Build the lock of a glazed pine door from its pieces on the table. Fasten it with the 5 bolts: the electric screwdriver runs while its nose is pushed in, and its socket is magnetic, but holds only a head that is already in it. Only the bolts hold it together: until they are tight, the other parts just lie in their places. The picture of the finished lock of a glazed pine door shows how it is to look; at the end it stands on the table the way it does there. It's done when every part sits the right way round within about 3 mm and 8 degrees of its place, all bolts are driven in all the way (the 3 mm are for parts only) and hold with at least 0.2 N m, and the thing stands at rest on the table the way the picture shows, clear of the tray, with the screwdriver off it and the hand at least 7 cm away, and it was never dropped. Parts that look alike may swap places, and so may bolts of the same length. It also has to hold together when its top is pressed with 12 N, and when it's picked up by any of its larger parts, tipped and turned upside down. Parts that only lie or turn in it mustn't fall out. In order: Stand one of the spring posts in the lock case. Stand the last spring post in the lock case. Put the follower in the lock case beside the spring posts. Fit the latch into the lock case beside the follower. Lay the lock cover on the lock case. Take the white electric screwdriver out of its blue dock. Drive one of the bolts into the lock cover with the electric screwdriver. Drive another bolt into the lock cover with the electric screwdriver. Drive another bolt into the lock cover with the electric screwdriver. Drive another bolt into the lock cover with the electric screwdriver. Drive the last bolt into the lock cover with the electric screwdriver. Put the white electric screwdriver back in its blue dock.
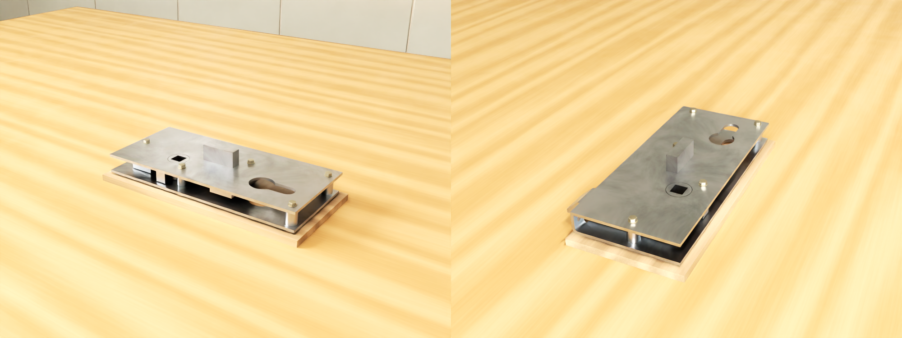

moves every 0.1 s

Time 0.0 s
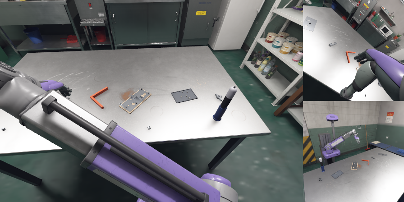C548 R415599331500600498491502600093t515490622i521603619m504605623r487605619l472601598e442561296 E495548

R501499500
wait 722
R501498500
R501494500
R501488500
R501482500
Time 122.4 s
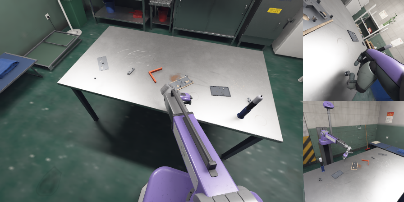C556 R560720390524595480594482528010t517527604i517569605m506536587r491531578l482532570e526667364 E517555

R501497497508519506500
R501496497508519506500
R501496497508519505500
R500496497507520504500
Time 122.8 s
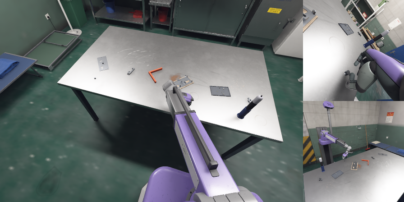C556 R559719389513598486599487503010t517527604i517569605m506536587r491531578l482532570e528664367 E517555

R500497497507520504500
R500496497507520504500
R501496496506520504500
R500496496506520504500
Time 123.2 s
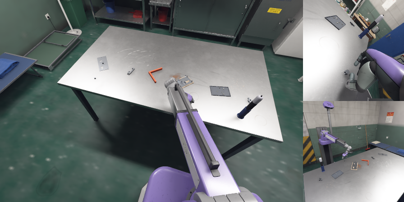C556 R559718389505600492597493476010t517527604i517569605m506536587r491531578l482532570e531662371 E517555

R499496496505520504500
R498496495505520503500
R499497495503518502500
R499498495503515502500
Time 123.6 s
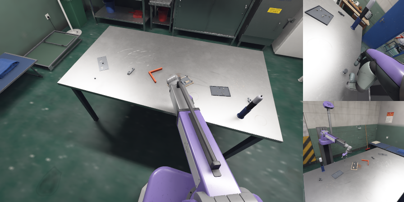C556 R558717387501600498588499452010t517527604i517569605m506536587r491531578l482532570e533660373 E517555

R500498496502510502500
R500498498501506501500
hold
R501499499500501500500
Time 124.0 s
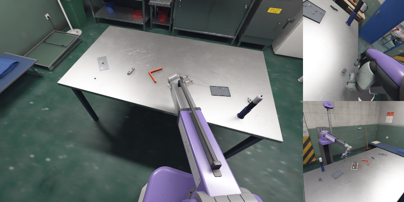C556 R558716387499600499582500443010t517527604i517569605m506536587r491531578l482532570e535659375 E517555

R501499499
hold
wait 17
R501501500500501500500
R502504501500503500500
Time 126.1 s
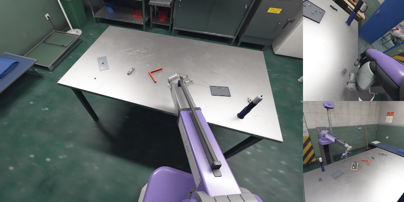C556 R558717387499600499582500442010t517527604i517569605m506536587r491531578l482532570e535659375 E517555

R503509501500504500500
R504513502500505500500
R503516502500506500500
R503517502500506501500
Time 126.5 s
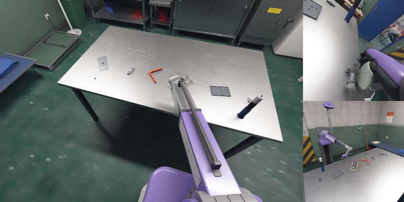C556 R559722388499600499578500437010t517527604i517569605m506536587r491531578l482532570e536663377 E517555

R503515501
R503512501500502500500
R502509500
R501506500500501500500
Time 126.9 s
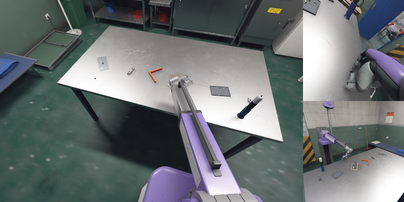C556 R559727388499600499576500435010t517527604i517569605m506536587r491531578l482532570e537668379 E517555

R501504499
R502502499
hold
R501499499
Rt500501500i500499500
Rt500504500i500496500
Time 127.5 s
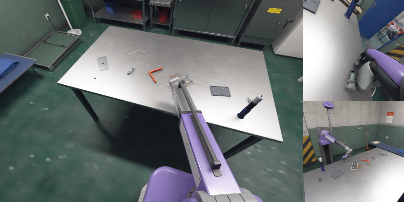C556 R560728388499600499575500434010t517527604i517568605m506536587r491531578l482532570e538669379 E517555

Rt500505500i501495500
Ri501495499
Ri501495499
Ri500495499
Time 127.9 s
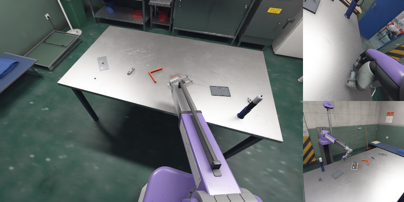C556 R560728388499600499575500434003t517532604i518563605m506536587r491531578l482532570e537669380 E517555

Rt500502500i500495499
Rt500503500i500495499
Rt500500499i500499499
Rt501502498i501497498m500500498r500500498l501500499
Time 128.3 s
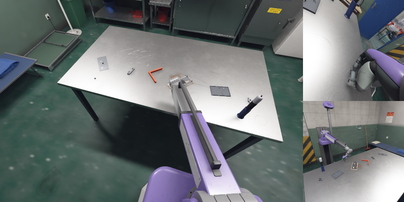C556 R560728388499600499575500434000t517533605i519559604m506536587r491531578l482532570e537669380 E517555

Rt501504497i501496497m500498496r500499496l502499496
Rm500498496
Rt500504498i501495498m500498496r500499496l502499496
Rm500498496r500499496l502500496
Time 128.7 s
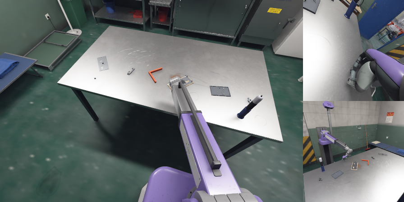C556 R560728388499600499575500434000t518534604i519559604m507534583r491530575l483531566e537669380 E517555

Rm500498496r500499496l501499496
Rm500499496r500499496l501499496
Rm500499496r500499496l500499496
Rm500499496r500499496
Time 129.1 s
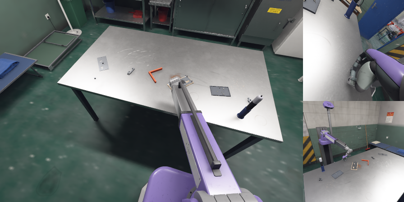C556 R560728388499600499575500434000t518535604i519559604m507533578r491529570l484530560e537669380 E517555

Rm500499496r500499496
Rm500499496r500500496l500501499
Rm500500497r500500496
Rm500500497l500501499
Rm500501498r500500497
Rm500501498r500500497
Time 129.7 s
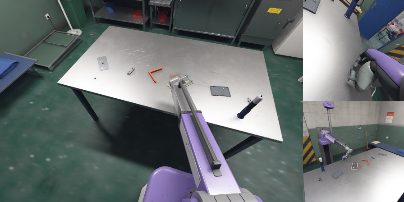C556 R560728388499600499575500434000t518535604i519559604m507532571r492528565l483531557e537669380 E517555

R501498499l501500500
R501497499
R501494499
R501491499r500501498
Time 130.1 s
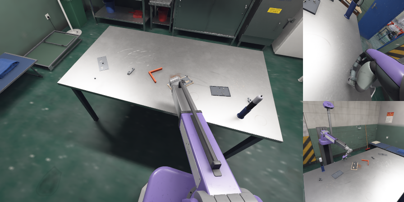C556 R560727388499600499575500434000t518535604i519559604m507532570r492528564l483531556e538669379 E517555

R501487500
R501485500
R501486500
R500489499
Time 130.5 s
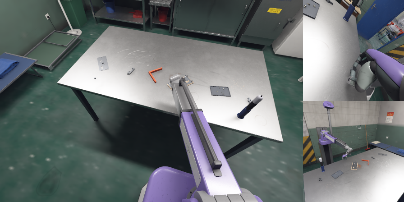C556 R560722389499600499575500434000t518535604i519559604m507532570r492529564l483531556e538665379 E517555

R500494499
R500497499
hold
hold
R501499499
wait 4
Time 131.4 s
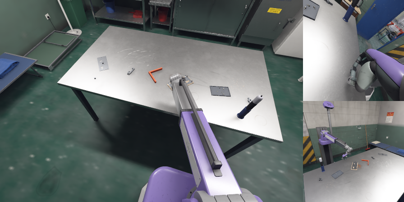C556 R560721389499600499575500434000t518535604i519559604m507532570r492529564l483531556e538663379 E517555

B504506500
B511517500
B520530499
B527540499
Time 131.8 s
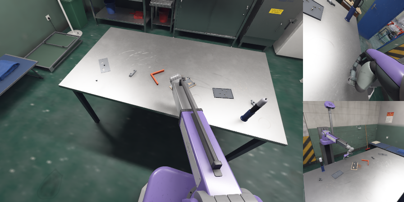C555 R561714393499600499575501434000t518535604i519559604m507532570r492529564l483531556e540657382 E517555

B531547499
B533551499
B533550499
B531546499
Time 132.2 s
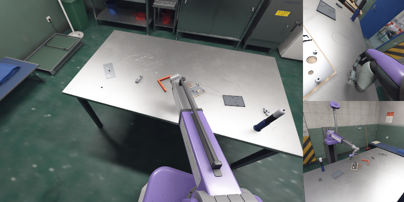C555 R560717392499600499574500433000t518535604i519559604m507532570r492529564l483531556e540659381 E517555

B525538499
B517526500
B509513500
hold
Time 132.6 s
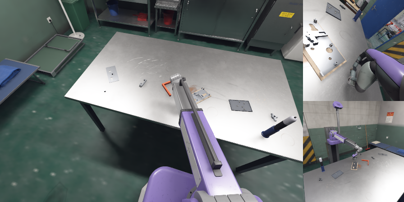C555 R565716393499600499576500434000t518535604i519559604m507532570r492529564l483531556e543659384 E517555

hold
hold
hold
hold
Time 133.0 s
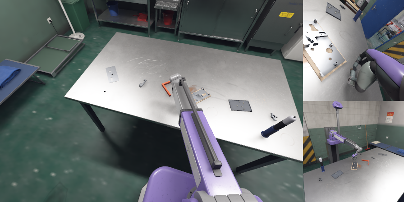C555 R564716394499600499576500435000t518535604i519559604m507532570r492529564l483531556e542659385 E517555

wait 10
R501498501
R502495504500502500500
R505492509500505500500
R509490516500508500500
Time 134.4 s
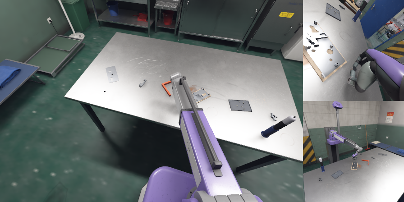C555 R565715396499600499574500433000t518535604i519559604m507532570r492529564l483531556e543658387 E517555

R512491522500512500500
R516493525500515500500
R518498524500517500500
R518503519501516500500
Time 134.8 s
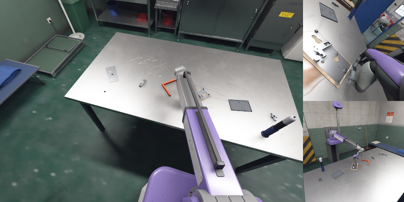C555 R570713405499600499561500421000t518535604i519559604m507532570r492529564l483531556e550657400 E517555

R516507513501513500500
R512508507501509500500
R507507502500506501500
hold
